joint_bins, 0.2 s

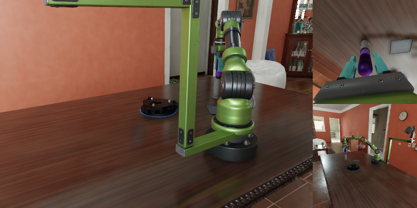R joints 40 48 -2 51 -28 97 -131, 423 -367 922, 0 0 -100, -87 50 0, 50. Camera -494 604 1175, 80 -51 -33, -54 -84 0

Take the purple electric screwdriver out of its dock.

128 129 129 132 130 123 131 137
